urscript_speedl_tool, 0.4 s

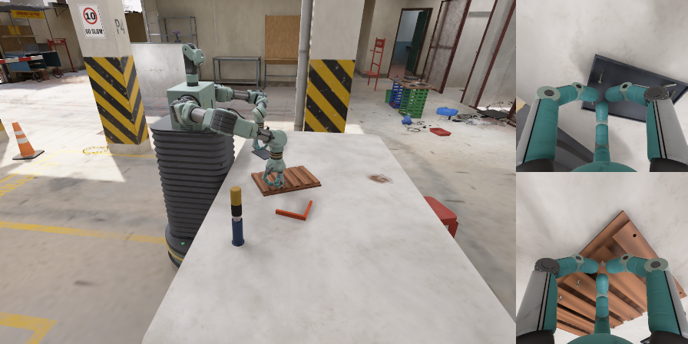R 82 669 1130, -1 100 0, -55 0 83, 13, tips 0 -15 133, 13 7 133, -12 7 132. L 7 685 1614, 0 100 0, 99 0 -15, 12, tips 0 14 133, 12 -7 133, -12 -7 133. Base. Camera 702, 0 47 88, 100 0 0

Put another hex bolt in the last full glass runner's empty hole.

speedl(in_tool([0.001, 0.000, -0.121, 0.00, 0.00, 0.00]), a=5) # right
rq_move(231) # right
set_thumb([0.000, 0.000, 0.000]) # right
set_index([0.000, 0.000, 0.000]) # right
set_middle([0.000, 0.000, 0.000]) # right
speedl(in_tool([0.037, 0.014, 0.010, 0.22, 0.37, 0.05]), a=5) # left
rq_move(234) # left
set_thumb([0.000, 0.000, 0.000]) # left
set_index([0.000, 0.000, 0.000]) # left
set_middle([0.000, 0.000, 0.000]) # left
set_base([0.000, 0.000, 0.000])
